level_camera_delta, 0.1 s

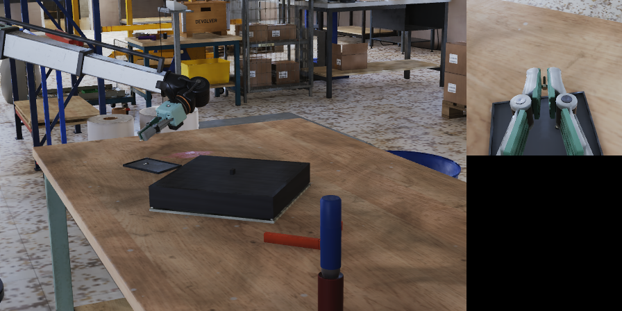R -265 483 2171, -66 41 -63, -69 0 73, 6. Base. Camera 583, -1 25 97, 100 2 0

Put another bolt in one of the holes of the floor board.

R500500500500500500494 B500495500
